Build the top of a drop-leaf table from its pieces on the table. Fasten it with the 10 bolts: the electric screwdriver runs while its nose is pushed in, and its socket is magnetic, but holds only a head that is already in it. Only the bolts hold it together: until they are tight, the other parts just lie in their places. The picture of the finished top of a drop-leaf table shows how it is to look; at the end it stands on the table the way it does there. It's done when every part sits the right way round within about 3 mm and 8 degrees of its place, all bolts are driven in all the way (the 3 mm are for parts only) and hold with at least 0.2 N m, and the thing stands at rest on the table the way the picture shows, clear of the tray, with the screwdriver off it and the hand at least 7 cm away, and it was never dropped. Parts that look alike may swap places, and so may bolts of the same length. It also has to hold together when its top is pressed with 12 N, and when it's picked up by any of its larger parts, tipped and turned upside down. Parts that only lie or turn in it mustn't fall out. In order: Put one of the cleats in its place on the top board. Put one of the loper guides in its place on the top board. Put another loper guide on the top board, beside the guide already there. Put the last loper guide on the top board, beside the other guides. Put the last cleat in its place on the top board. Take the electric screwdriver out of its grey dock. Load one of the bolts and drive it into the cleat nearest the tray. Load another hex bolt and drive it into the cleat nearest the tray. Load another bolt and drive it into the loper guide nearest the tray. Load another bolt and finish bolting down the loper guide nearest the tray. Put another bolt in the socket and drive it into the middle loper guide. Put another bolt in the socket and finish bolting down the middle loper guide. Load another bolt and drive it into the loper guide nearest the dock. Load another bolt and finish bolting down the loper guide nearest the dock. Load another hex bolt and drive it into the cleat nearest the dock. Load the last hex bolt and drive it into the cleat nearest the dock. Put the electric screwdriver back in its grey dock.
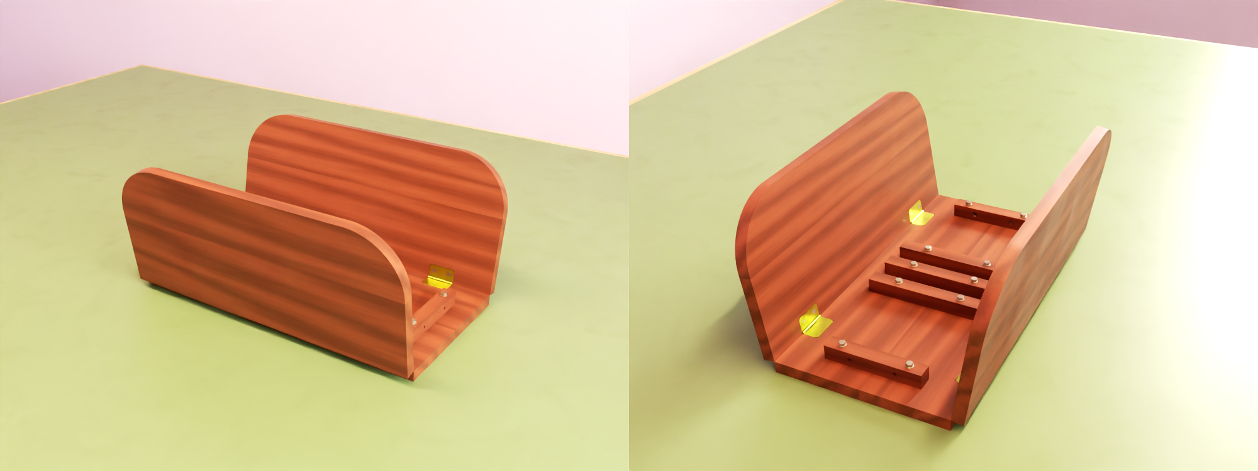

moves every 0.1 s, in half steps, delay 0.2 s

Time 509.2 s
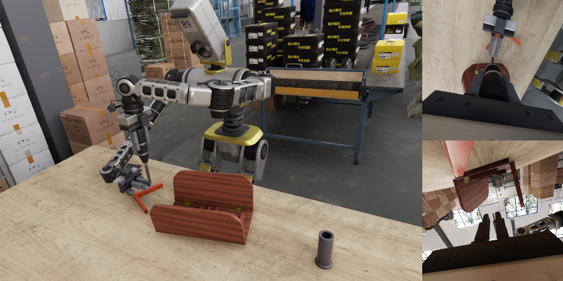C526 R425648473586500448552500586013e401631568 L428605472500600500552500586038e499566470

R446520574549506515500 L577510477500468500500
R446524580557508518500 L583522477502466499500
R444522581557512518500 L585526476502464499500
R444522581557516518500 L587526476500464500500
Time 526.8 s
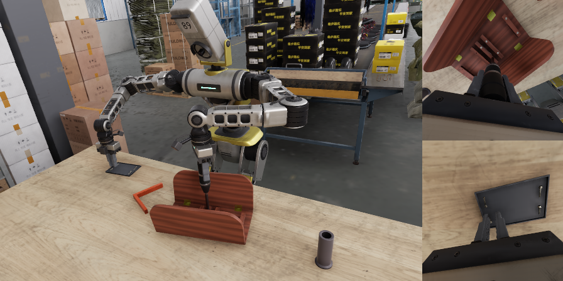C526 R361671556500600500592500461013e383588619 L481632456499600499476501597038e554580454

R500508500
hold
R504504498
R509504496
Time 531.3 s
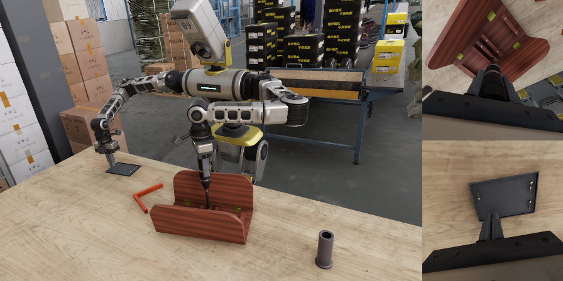C526 R364667550508600495595491471002e383589617 L481627456499600500476500597038e554578454

R568492418464464469500 L434466518500528500500
R568492418462464470500 L428472520500530500500
R568490418461466473500 L427474523498530501500
R566490417457468474500 L429474522499532503500
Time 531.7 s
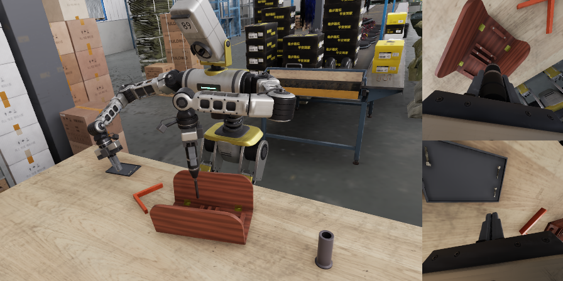C526 R380664530539589476592462508002e381599608 L468617460500600500495500600038e537573454

R567490419455470475500 L428474520501532502500
R566488417452472478500 L426474519500530500500
R564486418451474479500 L426474519500530500500
R563484421449478480500 L428474520498530501500
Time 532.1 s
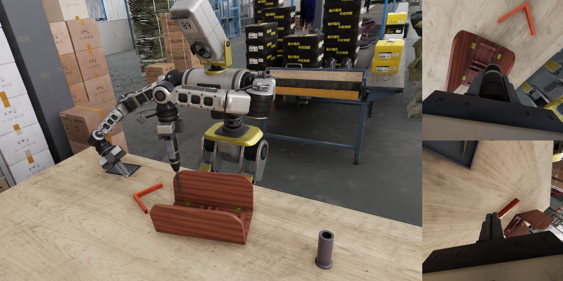C526 R393662514560572464579453539002e382607601 L455612464500600500516500599038e525570456

R561486421447480481500 L429474522499530503500
R561486421447484481500 L431476521501530502500
R561484421445486481500 L435482520500528500500
R559484422446490483500 L454500514498520501500
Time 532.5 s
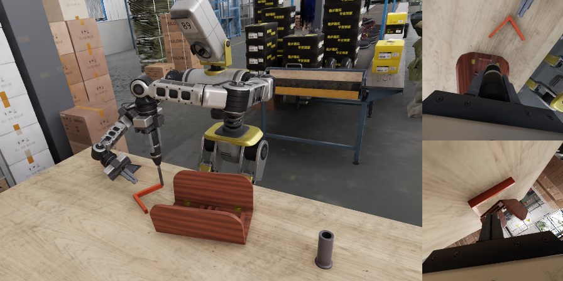C526 R407659496576545454563464569002e388620589 L438607468500600500538500592038e509567463

R558484425446492485500 L479518506
R550484437454496486500 L497520499501502502500
R540488454464498491500
R522494474479500496500 L500500500
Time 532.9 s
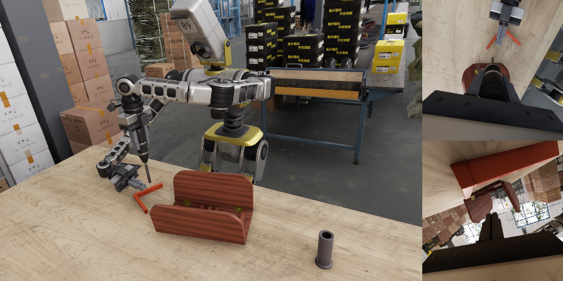C526 R420655479585513449553488584002e398631573 L428607471500600500551500586038e499566470

hold
hold
R500500500
hold
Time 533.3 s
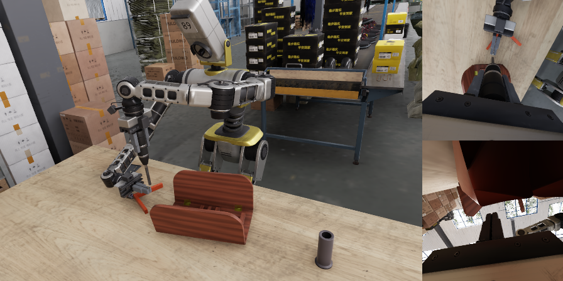C526 R426654472586500448552500586002e404634565 L428608471499600500552500586038e499567469

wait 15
R504498500500500500509
R512496497
R517492493
R517488493
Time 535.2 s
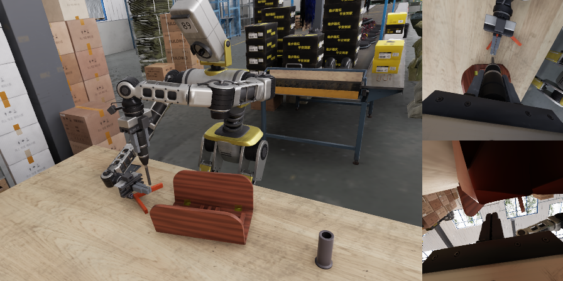C526 R426653472586500448552500586002e404634566 L428608471500600500552500586038e499567469

R509488496
R504490498
R500490500
R500490500
